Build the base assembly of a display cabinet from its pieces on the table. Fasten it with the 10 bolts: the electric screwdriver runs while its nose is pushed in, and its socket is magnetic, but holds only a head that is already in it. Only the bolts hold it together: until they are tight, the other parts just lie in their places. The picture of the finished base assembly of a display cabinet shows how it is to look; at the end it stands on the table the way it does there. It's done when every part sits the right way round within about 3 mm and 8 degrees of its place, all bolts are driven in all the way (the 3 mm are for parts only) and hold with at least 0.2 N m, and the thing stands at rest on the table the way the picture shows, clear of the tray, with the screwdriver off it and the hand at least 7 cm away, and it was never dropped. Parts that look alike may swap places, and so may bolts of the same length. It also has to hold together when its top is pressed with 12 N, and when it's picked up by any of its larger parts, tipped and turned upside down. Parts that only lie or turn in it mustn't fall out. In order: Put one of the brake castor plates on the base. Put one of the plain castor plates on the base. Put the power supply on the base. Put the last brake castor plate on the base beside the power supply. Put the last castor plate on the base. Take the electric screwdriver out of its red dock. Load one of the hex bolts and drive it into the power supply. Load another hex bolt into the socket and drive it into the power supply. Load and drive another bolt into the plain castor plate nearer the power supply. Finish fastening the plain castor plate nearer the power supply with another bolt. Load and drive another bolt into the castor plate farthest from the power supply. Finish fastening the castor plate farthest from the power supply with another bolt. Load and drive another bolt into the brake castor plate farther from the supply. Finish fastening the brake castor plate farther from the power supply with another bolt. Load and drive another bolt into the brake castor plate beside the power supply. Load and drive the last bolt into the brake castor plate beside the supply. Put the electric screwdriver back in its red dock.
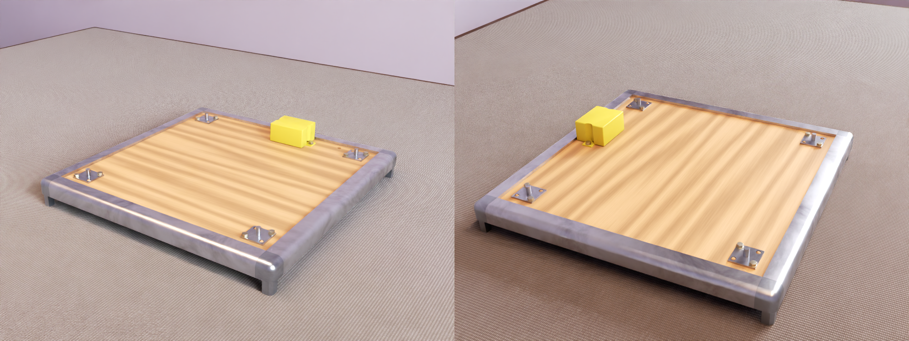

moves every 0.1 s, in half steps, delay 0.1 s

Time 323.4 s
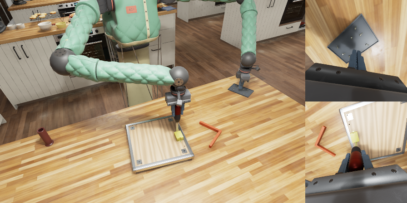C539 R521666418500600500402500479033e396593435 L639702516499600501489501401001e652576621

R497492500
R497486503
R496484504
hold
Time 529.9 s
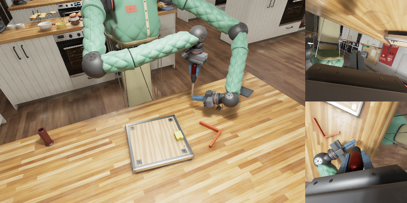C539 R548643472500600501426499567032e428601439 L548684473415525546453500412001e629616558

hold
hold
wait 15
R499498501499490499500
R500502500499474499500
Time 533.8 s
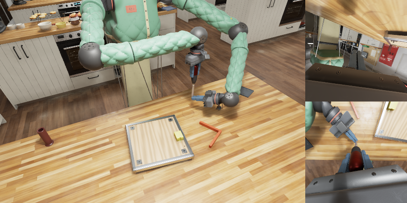C539 R549644472499600500424499435032e429588436 L548684473415525546453500412001e629616558

R497498503499462499500
R499496501500460500500
R499496501500462500500
R497498503499462499500
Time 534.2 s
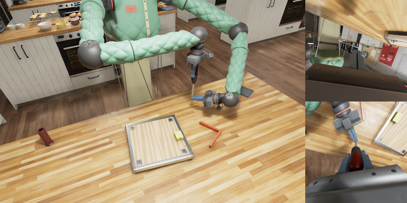C539 R549644472499600500445499416032e429585435 L548684473415525546453500412001e629616558

R496498501499472499500
R497498500500486500500
hold
hold
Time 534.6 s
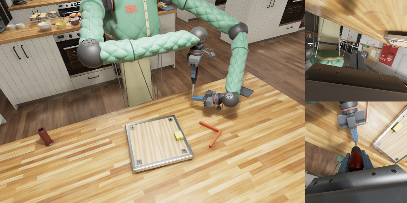C539 R549645472499600500457499410032e429584435 L548684473415525546453500412001e629616558

hold
Re507476496
hold
hold
R497496503499500499500
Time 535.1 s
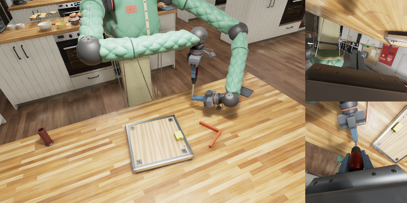C539 R549645472499600500456499410032e430581434 L548684473415525546453500412001e629616558

hold
hold
hold
hold
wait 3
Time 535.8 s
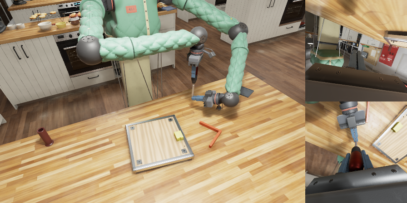C539 R549644472499600500456499410032e429581434 L548684473415525546453500412001e629616558

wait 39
L496496501500500500514
L496496501500500500510
hold
L499498501
L499498501
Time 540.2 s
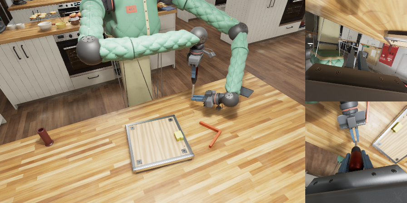C539 R549645472499600499456499410032e429581434 L548684473415525546453500412011e629616558

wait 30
L500496500
R497484500 L513492493e492498483
R494472497 L530488488
R478472474500502500500 L544486488497500500500
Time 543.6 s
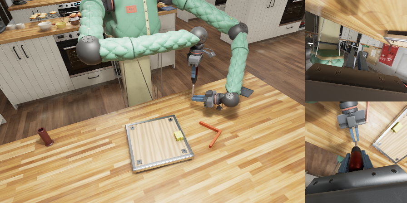C539 R549643472499600499456499410032e429579434 L550684471415525546453500412011e629614558

R457482447500506500500 L552488497493500498500
R442492428500510500500 L555492511484504498500
R434498422500514500500 L556500524475508497500e514486517
R431502416500520500500 L554504534460512496500
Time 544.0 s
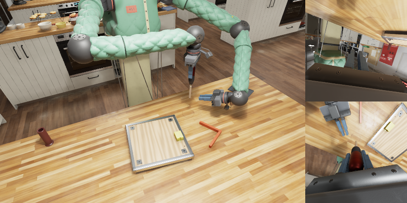C539 R540641460499600500452499412032e415578432 L562682472416529545451494413011e633611562

R433502415500526500500 L554506539451518495503
R434504414500528500500 L554510542442524494500
R435502415500528500500 L553512541441528493500e522480540
R435504418500526500500 L550512541441532493496
